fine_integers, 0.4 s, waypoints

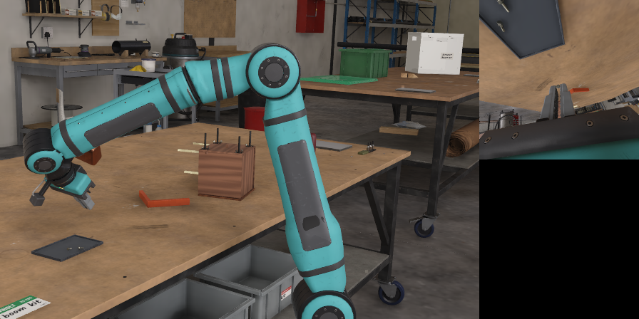R 630 223 94, 9 -68 -72, 100 4 9, 6. Base. Camera -501 1337 555, 51 -83 -21, -85 -53 3
62981,22286,9437,17457,17518,-6056,613,0,0,0

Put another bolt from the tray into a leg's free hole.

61192,10358,20111,20423,15639,-2833,0,0,24,3
